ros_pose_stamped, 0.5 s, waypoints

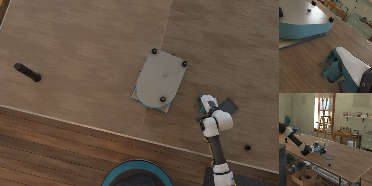R 492 -492 12, 3 17 -98, 97 -23 -1, 2, tips 18 34 106, 18 60 108, 7 43 74, -10 40 66, -21 40 59. Base. Camera 412 -138 1259, 18 -6 -98, -29 -96 0
pose: {position: {x: 0.4916, y: -0.4916, z: 0.0123}, orientation: {x: -0.781, y: -0.618, z: -0.067, w: 0.058}}
gripper: {position: 0.0019}
thumb: {thumb_x: 0.0176, thumb_y: 0.0345, thumb_z: 0.1062}
index: {index_x: 0.0181, index_y: 0.0597, index_z: 0.1080}
middle: {middle_x: 0.0066, middle_y: 0.0431, middle_z: 0.0738}
ring: {ring_x: -0.0098, ring_y: 0.0399, ring_z: 0.0656}
little: {little_x: -0.0211, little_y: 0.0396, little_z: 0.0591}
base: {forward: 0.0000, left: 0.0000, turn_left: 0.000}

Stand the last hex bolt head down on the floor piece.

pose: {position: {x: 0.4934, y: -0.4850, z: 0.0014}, orientation: {x: -0.781, y: -0.618, z: -0.066, w: 0.057}}
gripper: {position: 0.0016}
index: {index_x: 0.0178, index_y: 0.0596, index_z: 0.1080}
middle: {middle_x: 0.0066, middle_y: 0.0430, middle_z: 0.0733}
ring: {ring_x: -0.0098, ring_y: 0.0399, ring_z: 0.0658}
little: {little_x: -0.0209, little_y: 0.0396, little_z: 0.0591}
base: {forward: 0.0001, left: 0.0001, turn_left: 0.000}
